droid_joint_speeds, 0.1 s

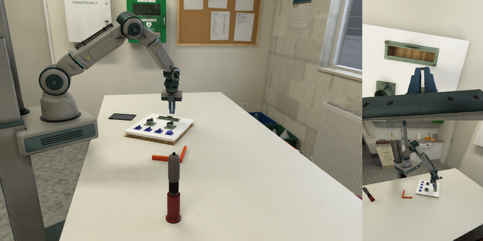R joints 21 51 22 92 -19 36 -36, 639 -40 93, 10 9 -99, 69 -73 0, 6. Torso joints 545. Base. Camera -253 -1186 569, 60 72 -34, 77 -64 2

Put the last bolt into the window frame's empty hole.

[0.36, 0.27, 0.24, -0.09, -0.01, -0.20, -0.55, 1.00, 0.001, 0.000, 0.000, 0.00]
